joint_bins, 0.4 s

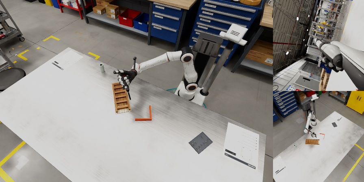R joints 60 15 102 88 94 -44, 574 -367 1063, 63 67 40, 74 -67 -4, 0, tips 92 135 113, 31 54 89, 8 50 80, -17 51 71, -40 57 89. Torso joints 179. Base. Camera 1151 50 1847, -54 -32 -78, -51 86 0

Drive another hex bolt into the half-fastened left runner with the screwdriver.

108 97 152 118 104 128 0 128 128 128 128 128 128 128 128 128 128 128 128 128 128 128 128 128 128 128
